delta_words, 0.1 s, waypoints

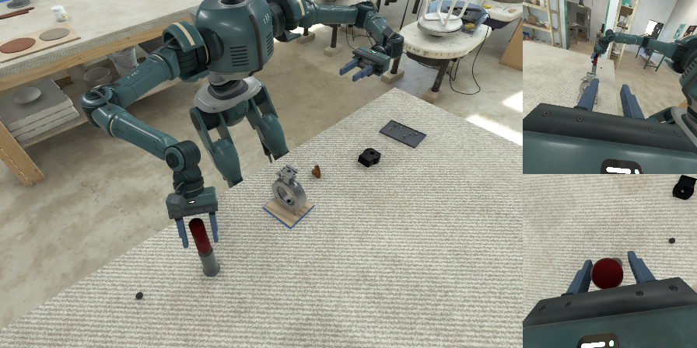R -181 664 417, 9 87 -49, -98 0 -18, 62. L 243 517 894, -78 9 -62, -62 0 78, 40. Base. Camera 836, -4 73 69, 100 5 0

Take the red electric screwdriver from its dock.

R down 3 near 2 tipaway 0 L right 0 tipaway 0 B500500500
